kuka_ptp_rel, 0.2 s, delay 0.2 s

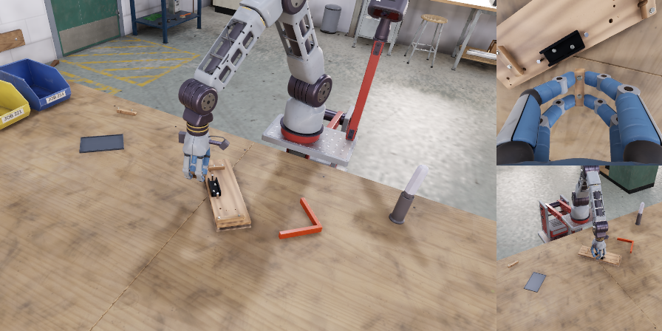R joints 18 30 103 0 47 -32, 835 -169 95, 0 -1 -100, 97 24 0, 6, tips 19 -10 146, 18 12 146, -18 11 146, -18 -11 146. Torso joints 305. Base. Camera 1562 265 764, -75 -28 -59, -42 91 9

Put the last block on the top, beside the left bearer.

PTP_REL {A1 -2.76, A2 0.11, A3 0.27, A4 -0.12, A5 -0.34, A6 -2.70}
GRIP(0.0)
